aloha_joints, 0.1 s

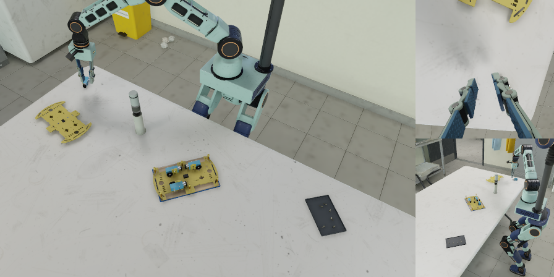R joints 58 48 1 71 0 53 -84, 381 -545 850, 8 -10 -99, 44 -89 12, 30. Torso joints 279. Base. Camera 1087 510 1830, -55 -31 -77, -52 85 3
[1.014, 0.839, 0.015, 1.244, 0.003, 0.931, -1.461, 0.22, 0.279, 0.000, 0.000, 0.000]

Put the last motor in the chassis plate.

[1.079, 0.919, 0.039, 1.116, -0.012, 0.967, -1.594, 0.22, 0.279, 0.000, 0.000, 0.000]
